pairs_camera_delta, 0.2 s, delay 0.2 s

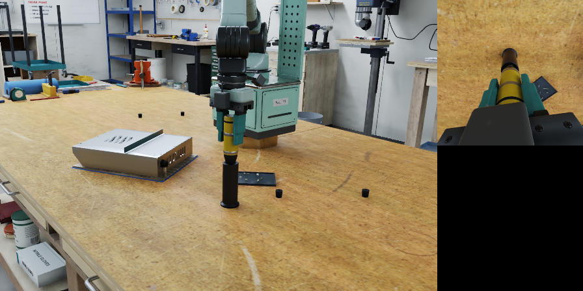R 29 -19 1038, -1 96 29, -77 -19 61, 36. Camera 1217, 1 -96 -29

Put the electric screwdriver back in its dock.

position x=+0 y=+3 z=+1 grip=-10
